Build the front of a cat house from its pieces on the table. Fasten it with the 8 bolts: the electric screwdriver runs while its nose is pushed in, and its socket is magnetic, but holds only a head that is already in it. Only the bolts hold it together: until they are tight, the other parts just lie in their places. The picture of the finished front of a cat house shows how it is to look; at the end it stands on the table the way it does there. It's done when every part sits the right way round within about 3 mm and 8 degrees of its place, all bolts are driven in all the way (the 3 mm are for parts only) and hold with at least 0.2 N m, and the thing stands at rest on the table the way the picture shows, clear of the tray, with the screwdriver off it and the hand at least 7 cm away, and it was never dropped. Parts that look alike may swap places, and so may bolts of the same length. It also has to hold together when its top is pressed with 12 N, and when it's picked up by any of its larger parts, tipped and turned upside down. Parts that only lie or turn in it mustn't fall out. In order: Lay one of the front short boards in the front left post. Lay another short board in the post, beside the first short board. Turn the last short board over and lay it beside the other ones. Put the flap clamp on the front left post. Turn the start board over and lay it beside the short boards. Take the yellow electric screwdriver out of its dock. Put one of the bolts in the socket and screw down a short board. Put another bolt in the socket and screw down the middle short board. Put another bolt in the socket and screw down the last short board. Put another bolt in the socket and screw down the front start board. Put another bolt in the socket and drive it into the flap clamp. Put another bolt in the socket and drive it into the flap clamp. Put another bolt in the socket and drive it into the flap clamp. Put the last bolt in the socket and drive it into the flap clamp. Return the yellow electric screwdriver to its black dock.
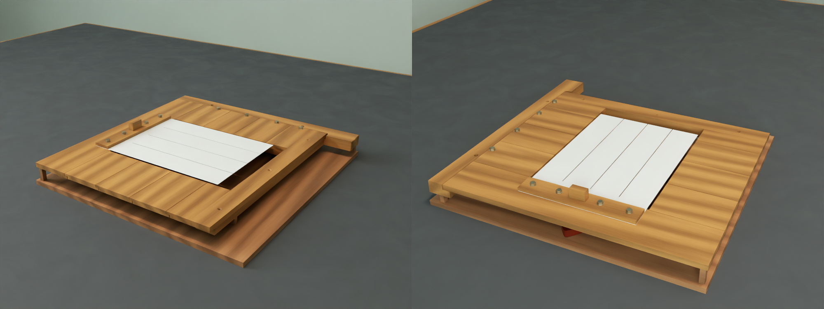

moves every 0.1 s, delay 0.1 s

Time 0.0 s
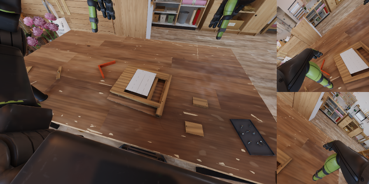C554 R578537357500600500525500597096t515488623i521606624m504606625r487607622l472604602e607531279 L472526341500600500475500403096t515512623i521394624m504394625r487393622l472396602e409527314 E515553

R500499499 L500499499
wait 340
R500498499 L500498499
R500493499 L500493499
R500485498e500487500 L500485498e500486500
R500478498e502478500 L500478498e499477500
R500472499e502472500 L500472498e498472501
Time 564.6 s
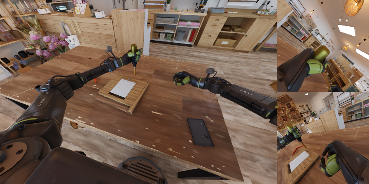C547 R554596365413547511506489599000t517537606i518558608m507544571r490540563l478540559e617559265 L509566393597492478479516404000t536435601i520465572m505466572r491471568l479472567e414571318 E517547

R510508495497519497500m499500502r500500502l501499501
R511508493496519497500r500500502
R513510489495518496500m500500502e506492491 Lm500489483
R514512485495518496500m500500501
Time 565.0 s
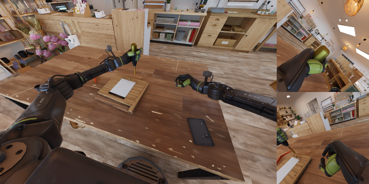C547 R559599365421551532533493594000t517537606i518558608m506543573r490540565l479539560e620551262 L509565393597492478479516404000t536435601i520465572m505466572r491471568l479472567e414570318 E517547

R515514481494517495500
R515512480494516495500e506500489
R515513476492516494500 Ll500489480
R516514472492516494500
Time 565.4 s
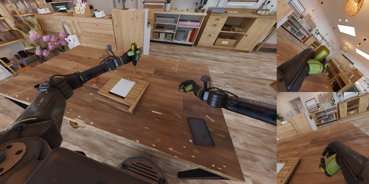C547 R565604358434560546556497583000t517537606i518558608m506543574r490540566l479539560e624551256 L509564393597492478479516404000t536435601i520465572m505466572r491471568l479472567e414570319 E517547

R516513469492515493500
R517515465491515493500
R516513462490515492500 Li502492482m501489483
R516512460490514492500e503496493 Ll499489480
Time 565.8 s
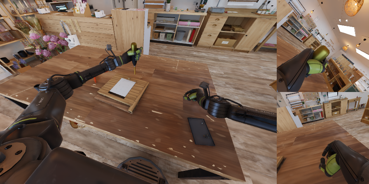C547 R573611345452571551574500568000t517537606i518558608m506543574r490540566l479539560e626550251 L509564394597492478479516404000t536435601i520465572m505466572r491471568l479472567e414570319 E517547

R516511458490513491500
R516511456489513491500e504506490
R515511454489512491500
R515508453489511490500
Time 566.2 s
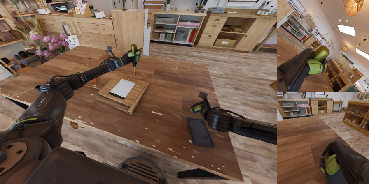C547 R581618327472584547586499551000t517537606i518558608m506543574r490540566l479539560e628552246 L509566394597492478479516404000t536435601i520465572m506466572r491471568l479472567e415571319 E517547

R515506452489510489500
R515507451488510489500e501500496 Lm500489483
R514506452489509490500
R514505453489509490500 Lt497494497
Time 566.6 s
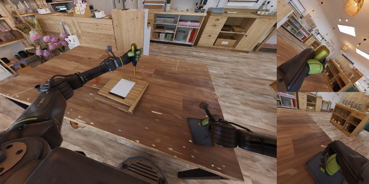C547 R589622306493593535592493538000t517537606i518558608m506543574r490540566l479539560e630553242 L509566394597492478479516404000t536435601i520465572m506466572r491471568l479472567e415571319 E517547

R512508460491507491500e500505499
R509510470493505493500
R505510483496503495500
R502507493
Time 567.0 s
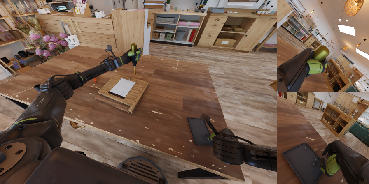C547 R595624289508597523594486530000t517537606i518558608m506543574r490540566l479539560e630554241 L509565394597492478479516403000t536435602i520465572m506466572r491471568l479472567e414570319 E517547

R500505498e499506500
R500502499
hold
Lt497495497
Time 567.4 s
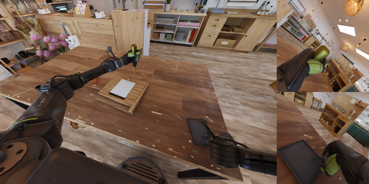C547 R595629287510597521594484529000t517537606i518558608m506543574r490540566l479539560e630558241 L509566394597492478479517404000t536435602i520465572m506466572r491471568l479472567e415571319 E517547

R499498499500500500500
Lm499489483
hold
hold
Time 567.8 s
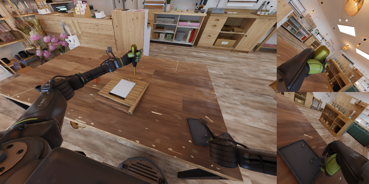C547 R595629287510597521594484529000t517537606i518558608m506543574r490540566l479539560e630558241 L509567394597492478479516404000t536435602i520465572m505466572r491471568l479472567e415571319 E517547

hold
hold
Lm500489483
hold
Lt498495497
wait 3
R500501501499500501500t500499500i500501500
R498504507498498505500 Lm501489483
R497507513497496509500t500498500i500501500
R497508514497496510500
R497508512498496509500
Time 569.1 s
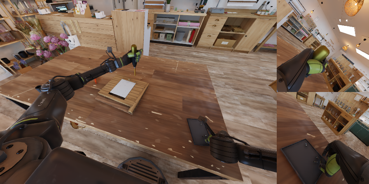C547 R594631290503598518594492532000t517536606i518559608m506543574r490540566l479539560e630558240 L509567394597492478479516404000t536435602i520465572m506466572r491471568l479472567e415571319 E517547

R498507506
R499505501
hold
R500500499
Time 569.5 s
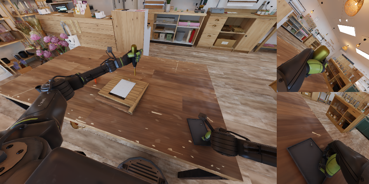C547 R593635293494599516593500536002t517535606i518559608m506543574r490540566l479539560e631558238 L509567394597492478479516404000t536435602i520465572m506466572r491471568l479472567e415571319 E517547

Lm500489483
hold
Ri500501500e501519487
hold
hold
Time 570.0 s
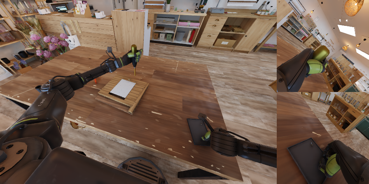C547 R593635294494598516593500536002t517535606i518559608m506543574r490540566l479539560e631561237 L509567394597492478479516403000t536435602i520465572m506466572r491471568l479472567e415571319 E517547

R500500500
hold
Ri499501501 Lr498485487
R499501499
hold
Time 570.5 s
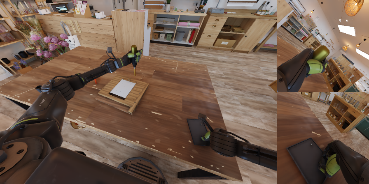C547 R593635294494599516593499535002t517534606i519559607m506543574r490540566l479539560e631563235 L509567394597492478479516404000t536435602i520465572m506466572r491471568l479472567e415572319 E517547

hold
R500500499t500505500i500496501
hold
Ri500495500 Lm499489483
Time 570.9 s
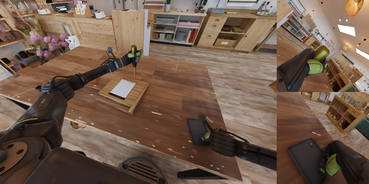C547 R593635294495598516593499535000t517535606i518558608m506543574r490540566l479539560e631563235 L509567394597492478479516404000t536435602i520465572m506466572r491471568l479472567e415572319 E517547

Ri501495500 Lr498485486
Rt501499499i501498499
Rt501501497i501496497m500500498r500501498l500500498
Rt501503497m500500497r500500497l501500497 Ll499489481
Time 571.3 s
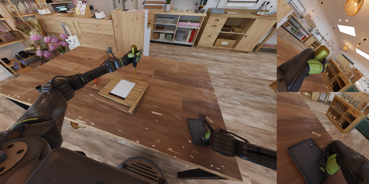C547 R593635294495598516593499535000t517538607i519555609m506543574r490540566l479539560e631563235 L509567394597492478479516404000t536435602i520465572m505466572r491471568l479472567e415572319 E517547

Rt500505498i500496498m500500497 Lm500489483
Rm500500497r500500497l501500497 Li503492482
R500500498m500500497r500500497
Rm500500497l500500497
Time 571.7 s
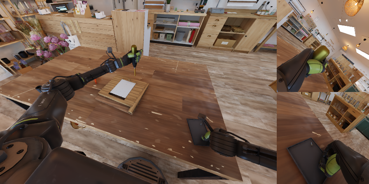C547 R593636294494598516593499536000t517537606i519554607m506543571r491540563l480539557e631563235 L509567394597492478479516404000t536435602i520465572m505466572r491471568l479472567e415571319 E517547

Rm500500497r500500497
Rm500500497l500500498
Rm500500497r499501497l500501498e496544474 Lm501489483
Rm500500497
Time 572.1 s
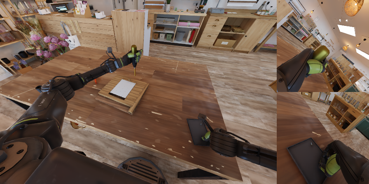C547 R593636294494598516593499536000t517537606i519554608m506543567r491540559l479539554e631563235 L509567394597492478479516404000t537435602i520465572m505466572r491471568l479472567e415571319 E517547

R503500496499501500500
R502498498m500501498r500501499l500501499
R500496500
R499492502i501496498m500501499r500501499l500501499
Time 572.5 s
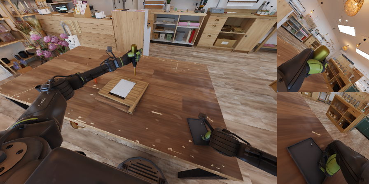C547 R593634294494599516594500535000t517537606i519554608m506544564r490541557l479540552e630573229 L509566394597492478479516404000t537435602i520465572m506466572r491471568l479472567e415571319 E517547

R498491505r500501499l500501499 Ll499489480
R495493511
R493495516r500502499 Lm500489483
R492497519
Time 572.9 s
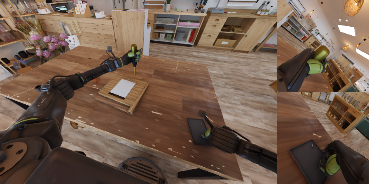C547 R592632296494599516594500535000t517538606i519554608m506545563r490542556l478542551e629573231 L509566394597492478479516404000t537435602i520465572m506466572r491471568l479472567e415571319 E517547

R493499518 L500498499
R494502514
R496504508
R498505503t501505497 Li502492483
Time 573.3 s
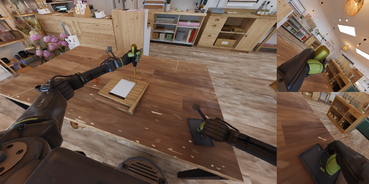C547 R589632304494599516594500535000t517537606i519554608m506545563r490543556l478542551e627576239 L509566394597492478479516403000t537435602i520465572m506466572r491471568l479472567e415571319 E517547

R499506500
R500505499
hold
R500500499 Lm499489483r499485486
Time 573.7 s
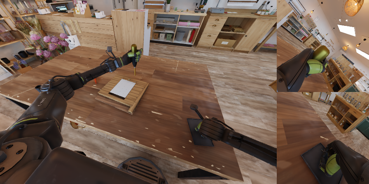C547 R588635305494599516594500535000t518538606i519554608m506545563r490543556l478542551e626577240 L509566394597492478479516404000t537435602i520465572m506466572r491471568l479472567e415571319 E517547

hold
hold
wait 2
Rt500502499i500498499
Rt500501500i500499500 Lm500489483
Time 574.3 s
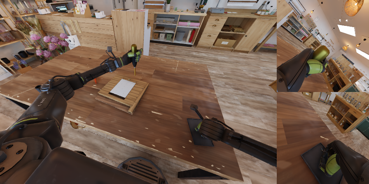C547 R588635305494599516594500535000t518538606i519554608m506545563r490543556l478542551e626577240 L509566394597492478479516404000t537435602i520465572m505466572r492471568l479472567e415571319 E517547

Rt500498500i500502500
Rt500496500i500504500
Lr498485486
Rt500499500i499503500m500499504r500498504l500499503
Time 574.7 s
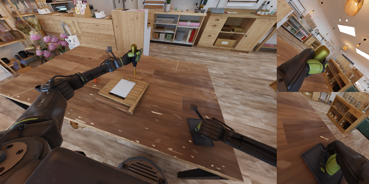C547 R588635305494599516594500535000t518536606i519556608m506545563r490543556l478542551e626577240 L509566394597492478479516404000t537435602i520465572m505466572r492471568l479472567e415571319 E517547

R500498499m500498507
R500496499m500498507r500498507l501498506
R501492497t500501500m500501505 Lt497496498
R502490494m500501504 Lm501489483
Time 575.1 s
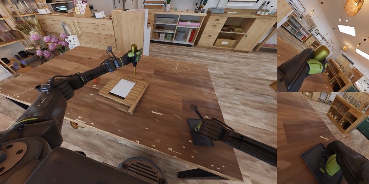C547 R588634305494599516594500535001t517535606i518559608m506543569r490541560l478540554e626577240 L509566394597492478479516404000t537435602i520465572m505466572r491471568l479472567e415571319 E517547

R504489491i500499500m500501504r500499503l500500503
R505490488t501503498i501496498m500500501r500500501l500500501
R504492487m500500497r500501498l500501498e505490490
R503494490t500504498i500496498r500500497
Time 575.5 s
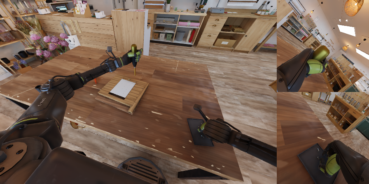C547 R590630302494599516594500535000t518536606i518558607m506543573r490540565l479539559e628575237 L509566394597492478479516404000t536435602i520465572m506466572r491471568l479472567e415571319 E517547

R502496494i500498499m500500497r500500497
Rt500502500m500500497r500500497l501501498
Rt499498502i499503502m500499504r500500504l500498503 Lm500489483
Rm500499504l500498503
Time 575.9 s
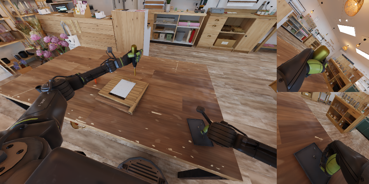C547 R591630299494599516594500535000t518540604i519554606m507544569r490541561l479540555e629573234 L509567394597492478479516404000t536435602i520465572m506466572r491471568l479472567e415571319 E517547

Rt500497502
Rm500501502l500500502 Lt498495497i502492482
Lr498485486
hold
hold
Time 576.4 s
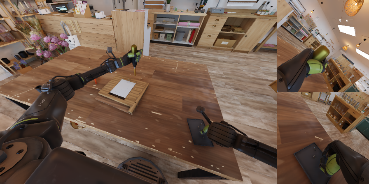C547 R591630299494599516594500535000t518537607i518557608m507543574r490541566l479539560e629573234 L509567394597492478479516404000t537435602i520465572m505466572r491471568l479472567e415571319 E517547

hold
Lm499489483
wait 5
R499499500500501500500 Lt497495497m500489483
R498501502500505500500
R497503504500510500500
R496505506500513500500
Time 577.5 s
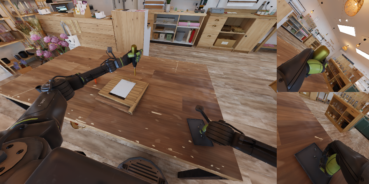C547 R590630300495599516595500531000t518537607i518557608m507543574r490541566l479539560e628574236 L509567394597492478479516404000t536435602i520465572m505466572r491471568l479472567e415571319 E517547

R495505507501515500500
R495506505500514500500 Ll500489480
R496507503500510500500 Lm501489483
R498506502500505500500
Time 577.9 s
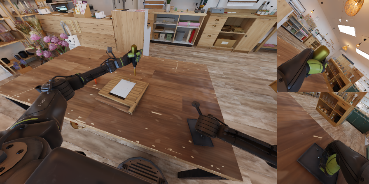C547 R589633302498599517599500511000t518537607i518557608m507543574r490541566l479539560e624580244 L509567394597492478479516404000t536435602i520465572m505466572r491471568l479472567e415571319 E517547

R500504500
R500502499
hold
Ll499489480
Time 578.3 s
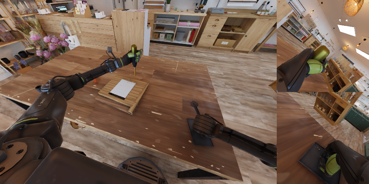C547 R588635303498599517600500508000t518537607i518557608m507543574r490541566l479539560e623582245 L509567394597492478479516404000t536435602i520465572m506466572r491471568l479472567e415571319 E517547

hold
Re493523490
Lm500489483
R500501498 Lt498495497
hold
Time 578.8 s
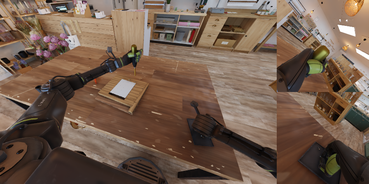C547 R588635303498599516600500508000t518537607i518557608m507543574r490541566l479539560e621587243 L509567394597492478479516404000t536435602i520465572m506466572r491471568l479472567e415571319 E517547

R500501499
R500501499
R500501499
R500501499
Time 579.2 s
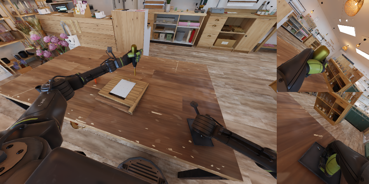C547 R588635303499599517600500508000t518537606i518557608m507543574r490541566l479539560e621588243 L509567394597492478479516404000t536435602i520465572m506466572r491471568l479472567e415571319 E517547

R500501498
Rt500504500i501495500
R500501499 Lm499489483
hold
Rt500503500i500497500
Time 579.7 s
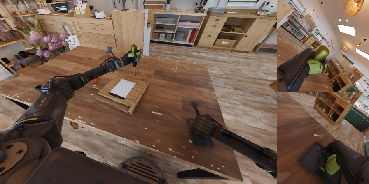C547 R588636303499599517600500508000t518540606i519554607m507543574r490541566l479539560e621588243 L509567394597492478479516404000t536435602i520465572m505466572r491471568l479472567e415571319 E517547

Rt500500499i500499499
Rt500502498i500497498m500500497r500500498l501501498
R500501499500500500500t501503498i501496498r500500497
Rm500500497l501500497 Lm500489483
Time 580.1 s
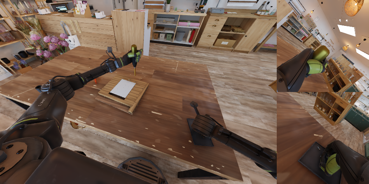C547 R588636303499599517600500508000t518540605i519553607m507543573r490541565l479539559e621588243 L509567394597492478479516404000t536435602i520465572m505466572r491471568l479472567e415571319 E517547

Rt500503499m500500497r500500497l500500497
Rm500500497r500500497e493518492
Rm500500497l500500498
Rm500500497r499500497l500501498
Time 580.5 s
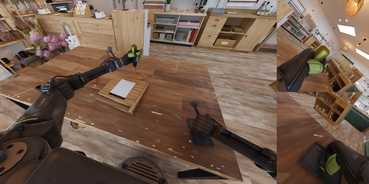C547 R588636303499598517600500508000t518540606i520553607m507544569r491541561l479539556e620590242 L509567394597492478479516404000t536435602i520465572m505466572r491471568l479472567e415571319 E517547

Rm500500497l500501498 Lm501489483
Rm500500497r500501497l500501498
Rm500500497l500501498
Rm500501498r500501498l500501498
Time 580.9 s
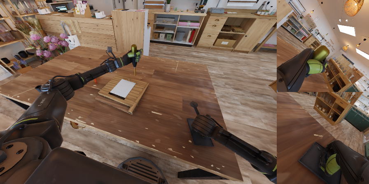C547 R588636303499598517600500508000t518540606i520553607m507544565r490541558l478540553e619592241 L509567394597492478479516404000t536435602i520465572m506466572r491471568l479472567e415571319 E517547

Rr500501499 Lt497494497
Rm500501499
Rr499501499
Rr499501499
hold
Lm500489483
Ri500497498
hold
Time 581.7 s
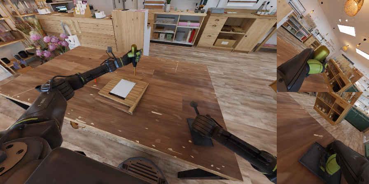C547 R588636303499598517600500508000t518540606i520553607m507545563r490543556l478541551e619592241 L509567394597492478479516404000t536435602i520465572m506466572r491471568l479472567e415571319 E517547

hold
hold
R500499498 L503495495500501501500
R500496498e503493503 L508491491501503500500
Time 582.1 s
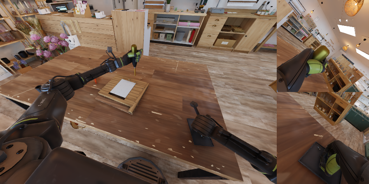C547 R588636303499598517600500508000t518540606i519553607m507545563r490543556l478541551e619592241 L509567394597492478479516404000t536435602i520465572m506466572r491471568l479472567e415571319 E517547

R499491499501499501500 L514484484502505500500
R496486500503497503500t501504498i501496498 L520478476503508500500
R492484500504494506500 L524473470503510500500m499489483
R489482502506492509500 L526471465503512499500t498495497
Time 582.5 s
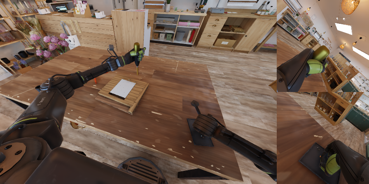C547 R587633303496598519599502510000t518540606i519553607m507545563r490543556l478541551e620590241 L514561387595492471473518406000t536435602i520465572m506466572r491471568l479472567e415569319 E517547

R486482503508491511500 L526471462504512499500
R484483503509489512500 L525472461504512499500
R484484503509489512500 L522472460503513500500l499489480
R484485504509489512500 L521473458502513500500
